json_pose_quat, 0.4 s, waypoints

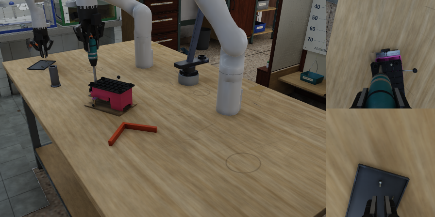R 503 -688 60, 3 9 -100, -90 43 1, 10. L 471 -19 259, 0 1 -100, -96 -30 0, 36. Camera 906 1118 586, -50 -74 -46, -83 56 0
{"right": {"position": [0.503, -0.688, 0.060], "rotation": [0.038, -0.534, 0.844, 0.028], "gripper": 0.010}, "left": {"position": [0.471, -0.019, 0.259], "rotation": [0.003, -0.805, 0.593, 0.002], "gripper": 0.036}}

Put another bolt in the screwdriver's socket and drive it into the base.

{"right": {"position": [0.503, -0.691, 0.043], "rotation": [0.037, -0.518, 0.854, 0.023]}, "left": {"position": [0.471, -0.019, 0.252], "rotation": [0.003, -0.805, 0.594, 0.000], "gripper": 0.027}}
